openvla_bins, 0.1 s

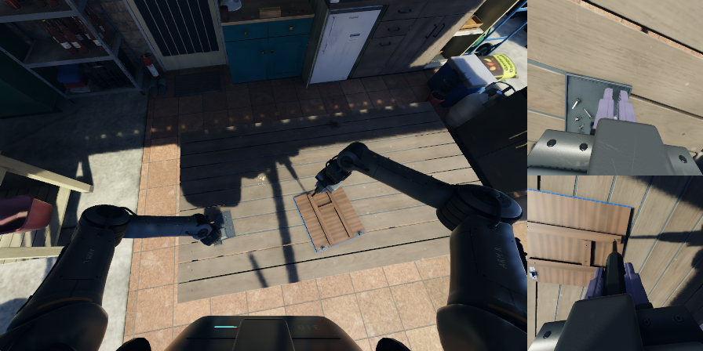R 269 55 822, 0 36 93, -63 -72 28, 29. L -225 322 925, -1 36 93, -95 30 -12, 10. Base. Head 0 69. Camera 1002, 0 -36 -93

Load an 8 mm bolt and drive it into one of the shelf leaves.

129 128 129 128 128 128 0 128 129 129 128 128 128 27 128 128 128 128 128
